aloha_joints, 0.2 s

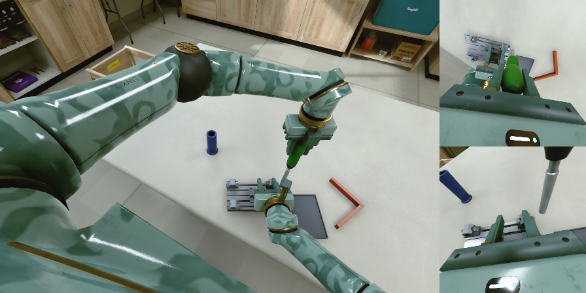R joints 33 3 -79 59 -34 -34 -81, 488 78 61, 76 44 -47, 50 -86 0, 39. L joints 82 7 -98 62 -124 92 60, 525 31 229, 1 0 -100, 50 -86 0, 36. Torso joints 448. Base. Camera 99 38 718, 53 31 -79, 50 -87 0
[1.430, 0.117, -1.707, 1.086, -2.161, 1.608, 1.047, 0.32, 0.568, 0.057, -1.379, 1.025, -0.595, -0.587, -1.420, 0.35, 0.448, 0.000, 0.000, 0.000]

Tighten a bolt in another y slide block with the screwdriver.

[1.432, 0.118, -1.706, 1.088, -2.160, 1.609, 1.046, 0.24, 0.568, 0.055, -1.379, 1.021, -0.593, -0.585, -1.420, 0.35, 0.448, 0.000, 0.000, 0.000]
